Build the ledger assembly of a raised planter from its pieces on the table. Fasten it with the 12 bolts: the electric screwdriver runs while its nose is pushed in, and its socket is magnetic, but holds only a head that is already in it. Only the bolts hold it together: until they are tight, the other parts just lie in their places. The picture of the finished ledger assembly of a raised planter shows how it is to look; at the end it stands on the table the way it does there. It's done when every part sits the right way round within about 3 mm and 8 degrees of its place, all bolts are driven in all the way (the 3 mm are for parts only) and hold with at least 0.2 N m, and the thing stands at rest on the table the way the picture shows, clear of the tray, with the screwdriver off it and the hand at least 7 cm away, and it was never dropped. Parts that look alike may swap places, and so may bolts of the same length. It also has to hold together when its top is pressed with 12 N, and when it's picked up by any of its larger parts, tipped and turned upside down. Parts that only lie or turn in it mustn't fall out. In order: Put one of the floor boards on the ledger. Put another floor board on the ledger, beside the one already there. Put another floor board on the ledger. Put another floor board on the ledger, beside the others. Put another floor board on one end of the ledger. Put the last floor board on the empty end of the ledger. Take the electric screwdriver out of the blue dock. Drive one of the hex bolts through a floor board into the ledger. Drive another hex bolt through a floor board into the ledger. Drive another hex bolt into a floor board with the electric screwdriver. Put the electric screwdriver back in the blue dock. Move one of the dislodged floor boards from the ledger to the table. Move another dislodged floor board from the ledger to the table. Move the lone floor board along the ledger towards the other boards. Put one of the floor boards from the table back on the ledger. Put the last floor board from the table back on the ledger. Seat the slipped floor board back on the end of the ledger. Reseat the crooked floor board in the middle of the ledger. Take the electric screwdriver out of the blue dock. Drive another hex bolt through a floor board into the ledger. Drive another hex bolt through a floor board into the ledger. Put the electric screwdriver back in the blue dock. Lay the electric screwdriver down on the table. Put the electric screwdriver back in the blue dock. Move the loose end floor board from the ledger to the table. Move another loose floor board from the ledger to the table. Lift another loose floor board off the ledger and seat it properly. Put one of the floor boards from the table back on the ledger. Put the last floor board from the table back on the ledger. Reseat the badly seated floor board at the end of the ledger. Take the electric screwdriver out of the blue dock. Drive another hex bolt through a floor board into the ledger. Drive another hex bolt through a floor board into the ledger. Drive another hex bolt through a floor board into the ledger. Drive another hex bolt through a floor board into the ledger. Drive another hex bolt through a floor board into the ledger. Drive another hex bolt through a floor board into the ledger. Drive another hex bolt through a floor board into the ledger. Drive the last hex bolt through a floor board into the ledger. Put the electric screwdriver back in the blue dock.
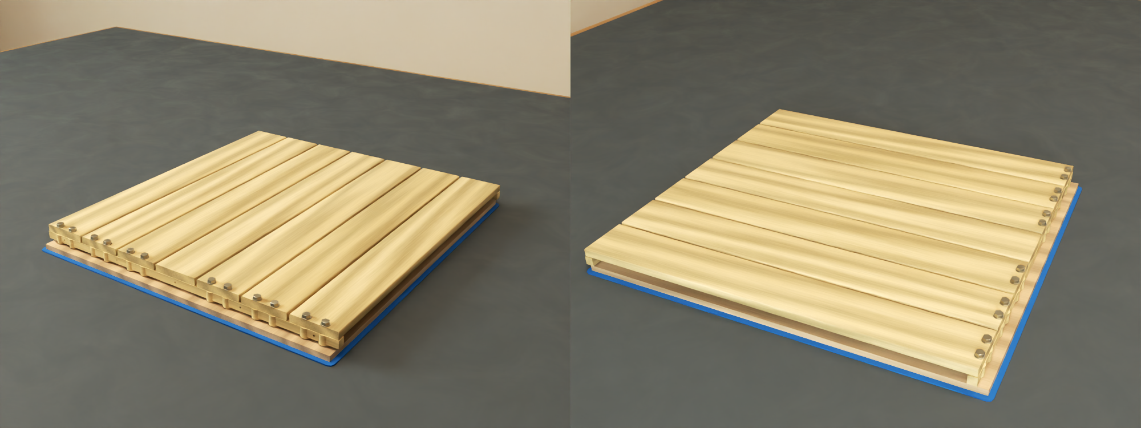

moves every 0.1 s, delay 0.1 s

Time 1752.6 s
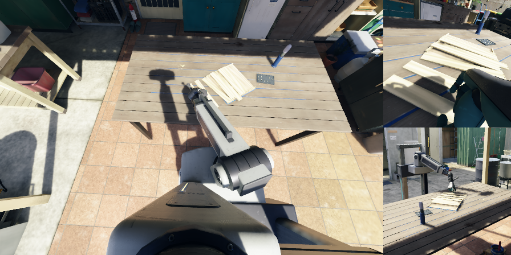C568 R511715405475592529586507551025t516518607i516579605m507536586r491531578l482532570e509658352

R501513503500501500500
R501513503
R501510502
R501507502
R501506501
